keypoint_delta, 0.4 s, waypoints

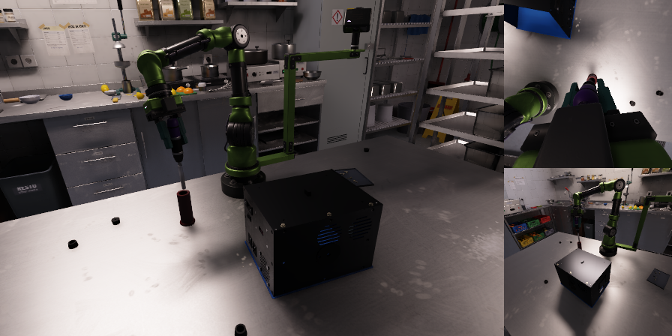R -218 258 742, 26 92 -29, -76 1 -65, 35. Camera 524, -1 42 91, 100 3 0

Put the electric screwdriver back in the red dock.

R501562500489501492504499505
